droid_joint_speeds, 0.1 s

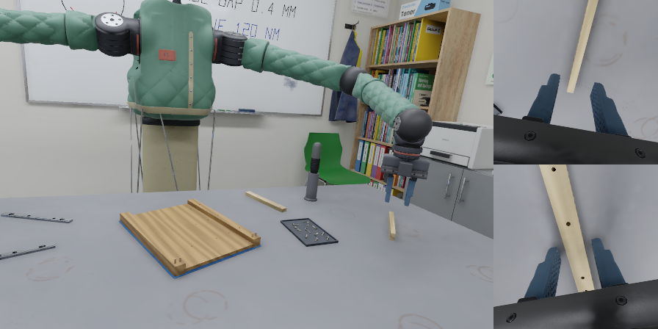R joints 46 89 -81 100 -99 55 -91, 522 -717 16, 0 0 -100, 96 27 0, 38. L joints 70 58 -85 80 81 -76 -20, 838 526 102, -1 0 -100, 68 74 -1, 38. Torso joints 756. Camera 1452 -152 362, -91 33 -23, 33 94 7

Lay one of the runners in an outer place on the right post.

[0.00, 0.00, 0.00, -0.01, 0.02, 0.01, -0.01, 1.00, 0.00, 0.00, 0.00, 0.00, 0.00, 0.00, 0.00, 0.65, 0.000]
